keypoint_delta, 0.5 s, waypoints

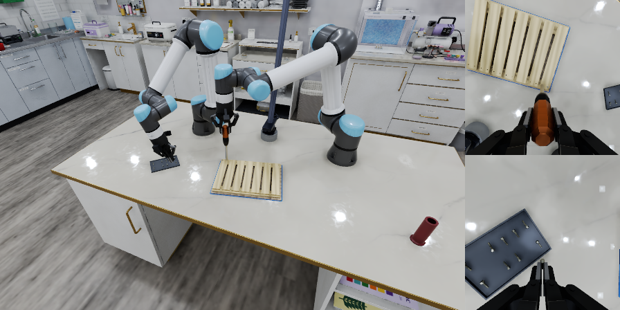R -338 742 970, 26 96 4, 94 -25 -22, 2. L -50 591 993, -1 100 0, -99 -1 -12, 29. Camera 805, -2 60 80, 100 3 0

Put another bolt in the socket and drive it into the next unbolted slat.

R549512510593459520568460501 L501504501517500501480500496
